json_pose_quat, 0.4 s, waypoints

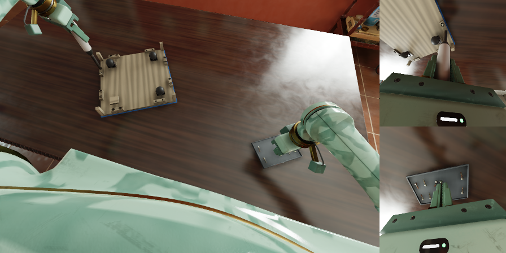R 385 -221 790, 0 0 -100, -58 82 0, 3. L 548 552 934, 31 -6 -95, 17 98 0, 30. Base. Camera 136 17 1322, 42 13 -90, 29 -96 0
{"right": {"position": [0.385, -0.221, 0.790], "rotation": [0.001, -0.304, 0.953, -0.001], "gripper": 0.003}, "left": {"position": [0.548, 0.552, 0.934], "rotation": [0.159, 0.086, 0.983, -0.015], "gripper": 0.030}, "base": [0.000, 0.000, 0.000]}

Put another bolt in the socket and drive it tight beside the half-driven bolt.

{"right": {"position": [0.386, -0.221, 0.789], "rotation": [0.000, -0.304, 0.953, -0.001], "gripper": 0.005}, "left": {"position": [0.547, 0.553, 0.929], "rotation": [0.154, 0.085, 0.984, -0.014], "gripper": 0.000}, "base": [0.000, -0.001, 0.000]}
